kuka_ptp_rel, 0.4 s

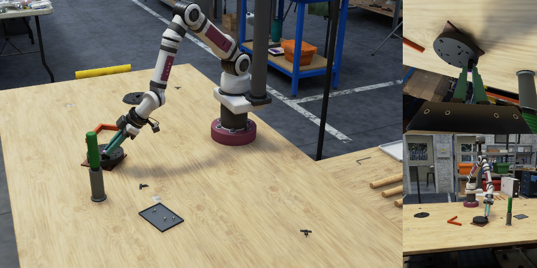R joints -18 41 115 83 -32 -48, 484 45 829, 59 -28 -76, 17 96 -23, 11. Camera 764 1471 1605, -35 -82 -45, -92 40 -1

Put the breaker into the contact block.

PTP_REL {A1 0.01, A2 0.84, A3 -0.70, A4 -0.26, A5 -0.04, A6 0.30}
GRIP(0.0)
